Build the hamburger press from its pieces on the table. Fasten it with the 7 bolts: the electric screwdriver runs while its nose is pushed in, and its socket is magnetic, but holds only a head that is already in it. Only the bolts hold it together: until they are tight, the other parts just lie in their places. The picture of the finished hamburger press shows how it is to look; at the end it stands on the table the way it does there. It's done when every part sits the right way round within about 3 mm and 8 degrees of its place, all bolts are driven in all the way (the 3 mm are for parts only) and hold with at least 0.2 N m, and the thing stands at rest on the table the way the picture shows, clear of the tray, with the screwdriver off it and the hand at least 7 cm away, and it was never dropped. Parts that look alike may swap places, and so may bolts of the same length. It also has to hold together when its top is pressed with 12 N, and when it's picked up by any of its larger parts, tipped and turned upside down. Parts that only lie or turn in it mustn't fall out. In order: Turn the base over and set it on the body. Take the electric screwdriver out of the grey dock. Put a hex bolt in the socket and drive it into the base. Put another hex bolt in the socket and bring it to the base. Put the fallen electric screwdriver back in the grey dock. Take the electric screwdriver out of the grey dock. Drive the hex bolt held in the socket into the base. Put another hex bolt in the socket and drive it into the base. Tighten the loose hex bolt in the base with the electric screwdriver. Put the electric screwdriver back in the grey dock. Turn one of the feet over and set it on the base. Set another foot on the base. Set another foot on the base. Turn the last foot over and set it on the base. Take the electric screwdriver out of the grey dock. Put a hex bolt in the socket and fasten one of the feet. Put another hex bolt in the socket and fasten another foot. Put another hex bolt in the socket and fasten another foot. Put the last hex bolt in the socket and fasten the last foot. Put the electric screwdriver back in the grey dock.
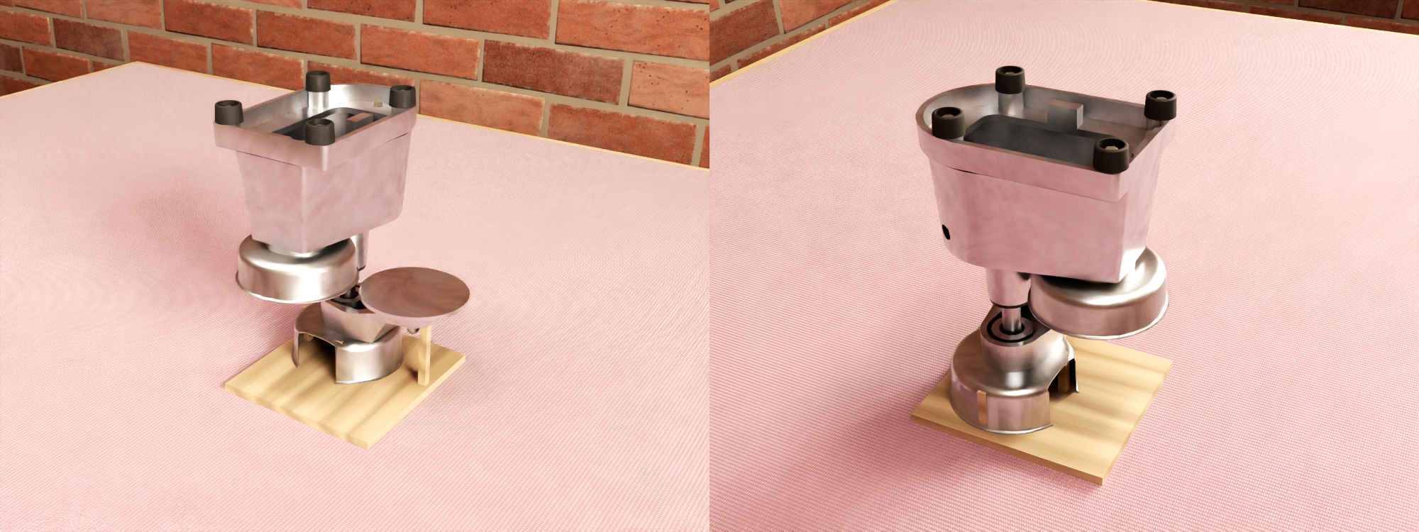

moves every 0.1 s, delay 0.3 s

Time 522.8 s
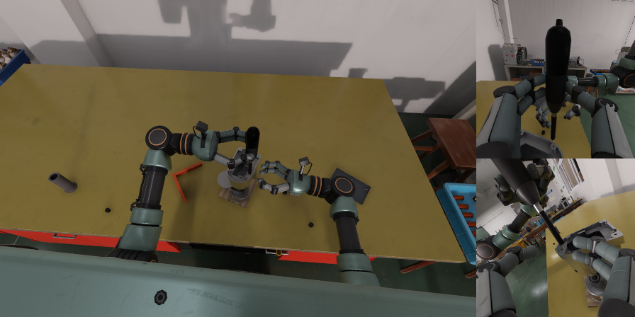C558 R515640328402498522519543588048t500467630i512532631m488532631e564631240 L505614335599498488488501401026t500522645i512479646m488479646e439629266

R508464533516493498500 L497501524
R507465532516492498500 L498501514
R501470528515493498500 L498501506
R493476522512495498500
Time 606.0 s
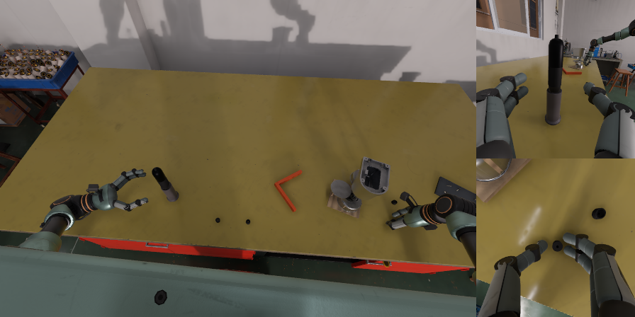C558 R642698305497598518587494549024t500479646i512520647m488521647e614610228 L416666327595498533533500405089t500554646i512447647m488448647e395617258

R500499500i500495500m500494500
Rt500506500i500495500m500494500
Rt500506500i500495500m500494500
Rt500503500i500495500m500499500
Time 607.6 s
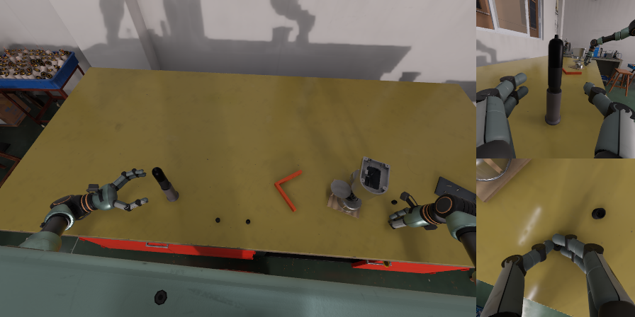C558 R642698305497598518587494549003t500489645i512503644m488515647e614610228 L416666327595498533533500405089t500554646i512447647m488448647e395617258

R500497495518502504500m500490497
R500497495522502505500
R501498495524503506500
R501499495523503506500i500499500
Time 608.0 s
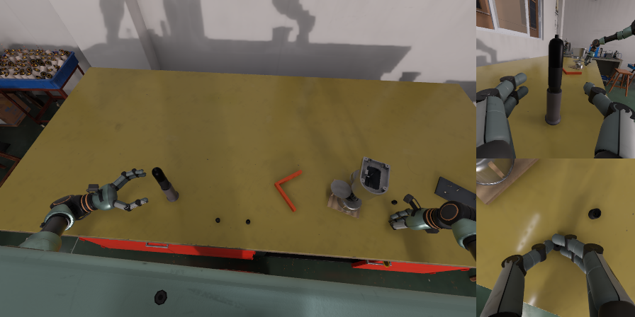C558 R642697305495594533588489546003t500488645i512503644m488514647e617606220 L416666327595498533533500405089t500554646i512447647m488448647e395617257

R501500496520503505500t500504499i500498500
R500500497518503504500t500504499
R500499501494499498500
R500498501t500504499i500497499m500498500
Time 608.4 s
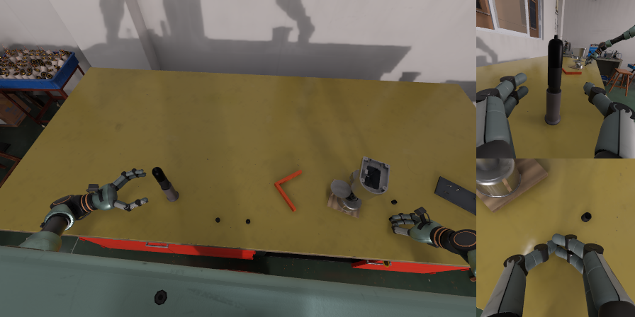C558 R643696304490579560591483537000t500494643i512503645m488505644e618603212 L416666327595498533533500405089t500554646i512447647m488448647e395617258

Ri500496499
Rt500504498
Rm500498499
Rt500505498i500496498m500497499
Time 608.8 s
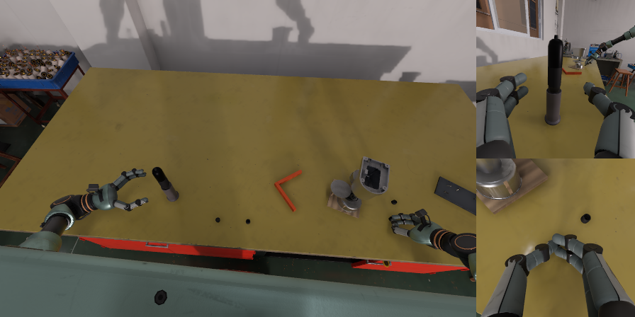C558 R643696304491582556590483539000t500495644i512503645m488505645e618602213 L416666327595498533533500405089t500554646i512447647m488448647e395617258

hold
Rt500502499i500498499m500499500
Rt500497501i500504501m500504501
Rt500494502i500508502m500506502
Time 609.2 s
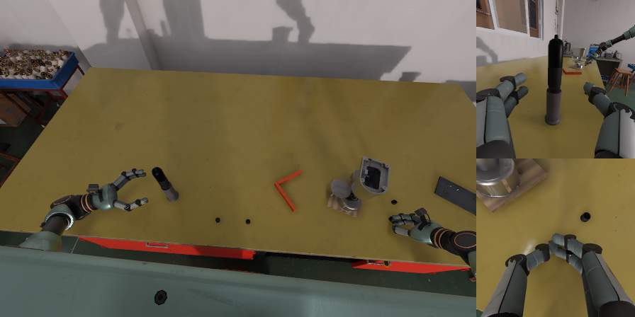C558 R643696304491582556591483539000t500495644i512502645m488504645e618602213 L416666327595498533533500405089t500554646i512447647m488448647e395617258

Rt500494502m500506502
Rt500495501
Ri500503500
Rm500501500
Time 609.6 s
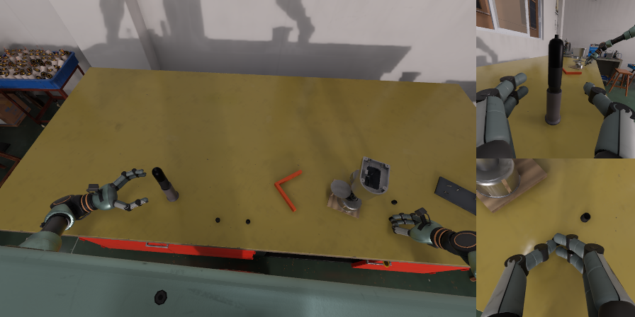C558 R643696304491582556591483539001t500490645i512508647m488509646e618602213 L416666327595498533533500405089t500554646i512447647m488448647e395617258

Rt500497500i500503500m500503500
Rt500495500i500506500m500506500
hold
hold
hold
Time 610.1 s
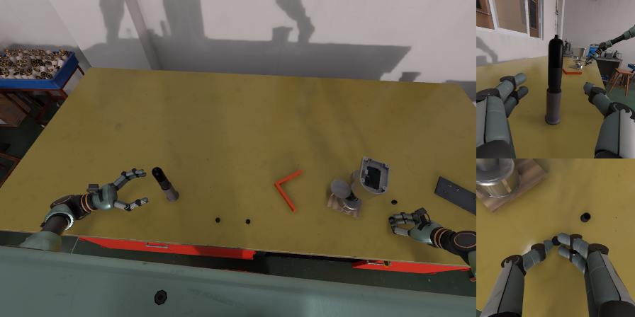C558 R643696304491582556591483539010t500486646i512513647m488513647e618602213 L416666327595498533533500405089t500554646i512447647m488448647e395617258

hold
Rt500497500i500503500m500503500
Rt500496500m500504500
Ri500503500m500503500
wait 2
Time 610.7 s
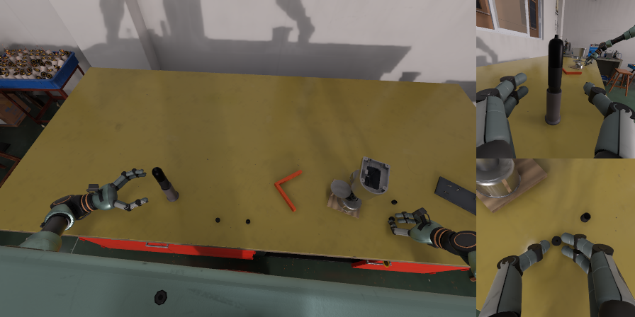C558 R643696304491582556591483539020t500481646i512518647m488518647e618602213 L416666327595498533533500405089t500554646i512447647m488448647e395617258

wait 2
R500496499
R500494499
R501491498496499500500
R501489497491499498500
R503488496482497496500
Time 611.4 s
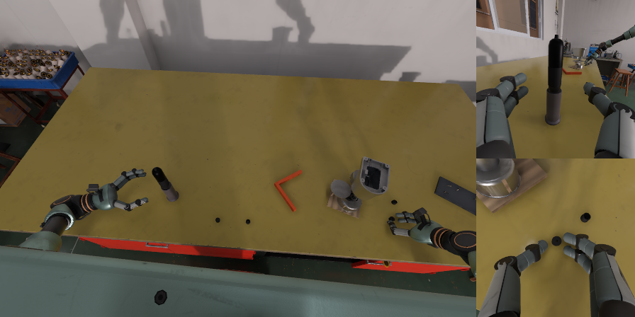C558 R643696304491582556591483539024t500479646i512520647m488520647e619601213 L416666327595498533533500405089t500554646i512447647m488448647e395617258

R503489495475496495500
R506490495471497494500
R506492494472497493500
R504493494477497495500
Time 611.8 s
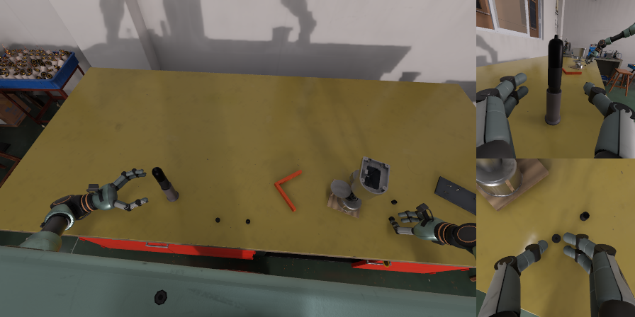C558 R643692303492591540589488545024t500479646i512520647m488520647e622599217 L416666327595498533533500405089t500554646i512447647m488448647e395617258

R502495495484498497500
R500498497491499498500
hold
R499499499
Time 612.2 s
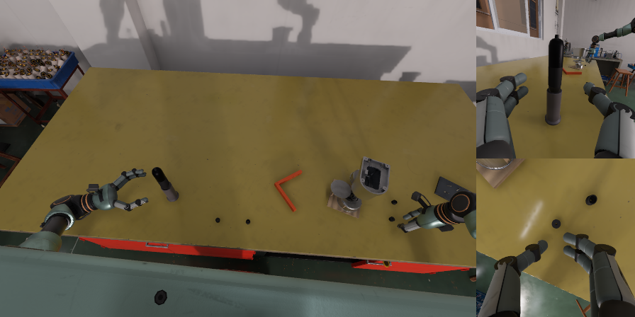C558 R646689299498600506586498551024t500479646i512520647m488520647e618605227 L416666327595498533533500405089t500554646i512447647m488448647e395617257

hold
hold
R500499499
hold
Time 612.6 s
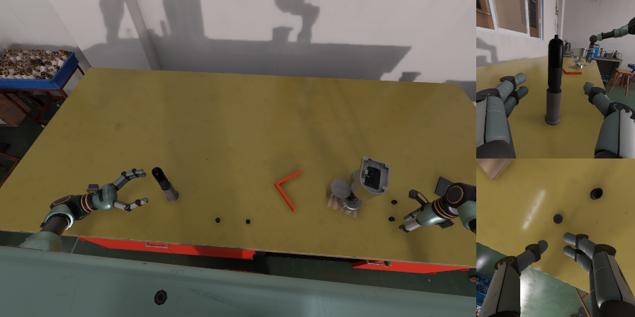C558 R646689299500600501586500551024t500479646i512520647m488520647e617606229 L416666327595498533533500405089t500554646i512447647m488448647e395617258

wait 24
R499501502
R498503505
R495507510
R493511515
R492512517
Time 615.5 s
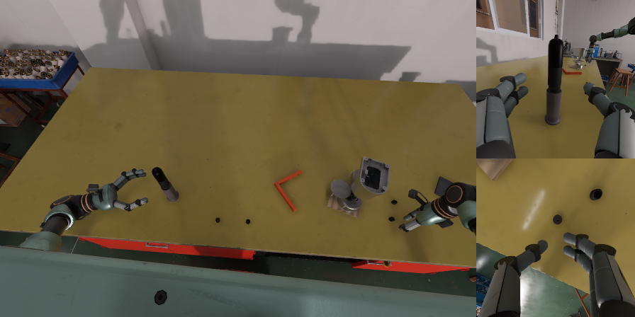C558 R646690300500600501586500551024t500479646i512520647m488520647e617607230 L416666327595498533533500405089t500554646i512447647m488448647e395617258

R492511516
R494510510
R497510504
R499508501
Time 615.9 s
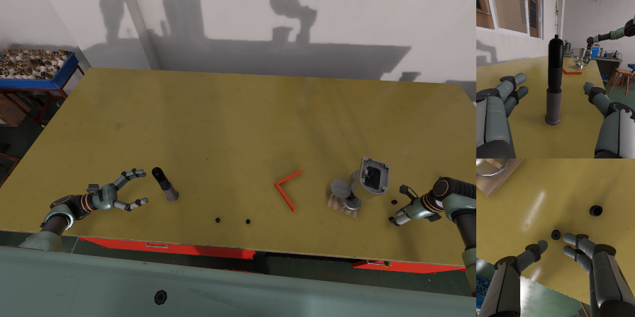C558 R643695306499600501586500551024t500479646i512520647m488520647e611612238 L416666327595498533533500405089t500554646i512447647m488448647e395617257

R500505500
hold
hold
hold
